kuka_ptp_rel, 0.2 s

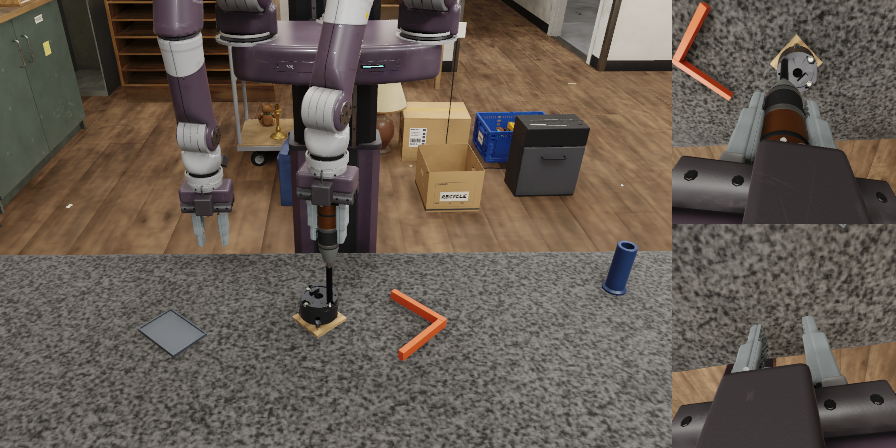R joints 14 45 51 89 0 -5 -14, 328 -256 131, -1 0 -100, 0 -100 0, 36. L joints -29 51 26 74 -1 28 14, 451 -25 220, 0 1 -100, -27 -96 -1, 37. Torso joints 904. Base. Camera 1277 -32 748, -85 2 -53, 2 100 0

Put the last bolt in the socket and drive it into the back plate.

L: PTP_REL {A1 0.21, A2 0.13, A3 0.05, A4 -0.07, A5 0.71, A6 -0.23, A7 -0.85}
L: GRIP(27.1)
